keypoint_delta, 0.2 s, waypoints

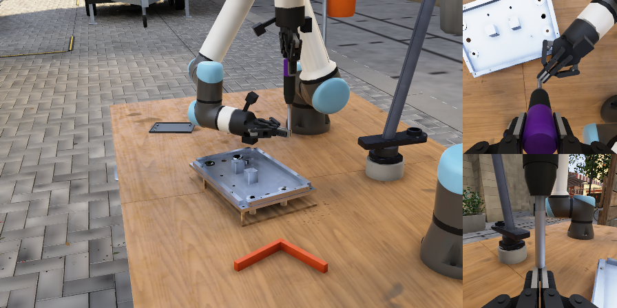R 121 519 1420, 85 6 -52, -52 0 -86, 1. L 142 329 1408, 2 100 1, -18 -1 98, 31. Camera 1393, -1 38 93, 100 4 0

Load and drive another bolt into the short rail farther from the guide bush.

R500500500499499495503499503 L500500501505501467494500529
